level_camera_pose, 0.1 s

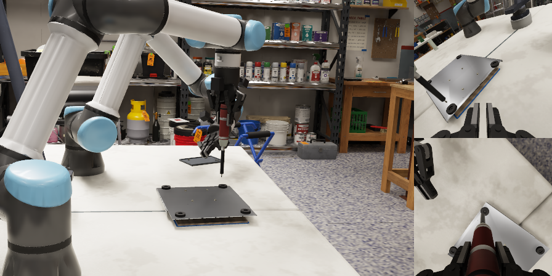R 62 241 1550, 0 100 0, 76 1 -65, 32. L 13 378 1688, -34 39 -86, -77 41 49, 8. Camera 485, 1 19 98, 100 -4 0
R516560637500600500576501435032 L503594672466539414423541549008

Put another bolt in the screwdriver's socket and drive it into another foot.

R517565637500600500576500435022 L503595678467546418441558556009
